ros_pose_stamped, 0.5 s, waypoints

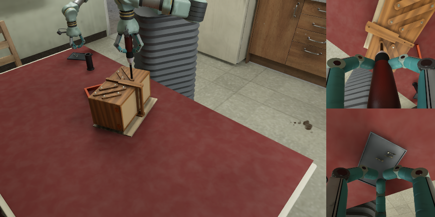R 555 -238 61, 3 7 -100, -58 -81 -7, 11, tips 0 -14 132, 11 7 132, -11 7 132. L 365 483 317, 0 2 -100, 99 17 1, 25, tips 0 23 131, 18 -9 131, -17 -8 131. Base. Camera 634 1547 835, -29 -74 -61, -93 37 -1
right_pose: {position: {x: 0.5546, y: -0.2382, z: 0.0607}, orientation: {x: -0.951, y: 0.306, z: -0.002, w: 0.038}}
right_gripper: {position: 0.0107}
right_thumb: {thumb_x: 0.0000, thumb_y: -0.0135, thumb_z: 0.1323}
right_index: {index_x: 0.0115, index_y: 0.0067, index_z: 0.1321}
right_middle: {middle_x: -0.0114, middle_y: 0.0069, middle_z: 0.1321}
left_pose: {position: {x: 0.3653, y: 0.4832, z: 0.3173}, orientation: {x: -0.646, y: -0.764, z: -0.010, w: 0.005}}
left_gripper: {position: 0.0252}
left_thumb: {thumb_x: 0.0000, thumb_y: 0.0225, thumb_z: 0.1314}
left_index: {index_x: 0.0178, index_y: -0.0093, index_z: 0.1313}
left_middle: {middle_x: -0.0172, middle_y: -0.0085, middle_z: 0.1313}
base: {forward: 0.0000, left: 0.0000, turn_left: 0.000}

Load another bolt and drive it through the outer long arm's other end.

right_pose: {position: {x: 0.5514, y: -0.2373, z: 0.0736}, orientation: {x: -0.986, y: 0.156, z: -0.010, w: 0.051}}
right_gripper: {position: 0.0109}
right_thumb: {thumb_x: 0.0000, thumb_y: -0.0129, thumb_z: 0.1316}
right_index: {index_x: 0.0117, index_y: 0.0067, index_z: 0.1322}
right_middle: {middle_x: -0.0115, middle_y: 0.0068, middle_z: 0.1321}
left_pose: {position: {x: 0.3652, y: 0.4834, z: 0.3201}, orientation: {x: -0.646, y: -0.763, z: -0.008, w: 0.005}}
left_gripper: {position: 0.0104}
left_thumb: {thumb_x: 0.0000, thumb_y: 0.0075, thumb_z: 0.1207}
left_index: {index_x: -0.0021, index_y: 0.0028, index_z: 0.1146}
left_middle: {middle_x: -0.0021, middle_y: 0.0004, middle_z: 0.1203}
base: {forward: 0.0001, left: 0.0000, turn_left: 0.000}
